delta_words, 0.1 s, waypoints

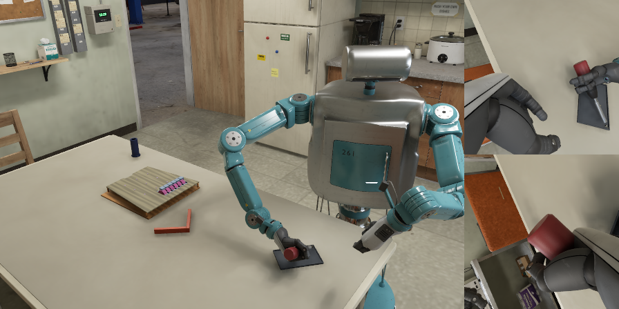R 233 801 986, 86 -30 -41, 6 86 -50, 0, tips 34 65 102, 20 39 66, 5 39 65. L 353 721 930, -9 68 73, 67 -50 55, 14, tips 15 -26 124, 15 -68 125, 7 -44 74. Base. Camera 899, -1 43 90, 100 3 0

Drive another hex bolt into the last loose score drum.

R up 1 tipaway 0t499502499i501509492m501508492 L right 1 tipaway 0 close 1t500500500i500501500m500500500 B500500500
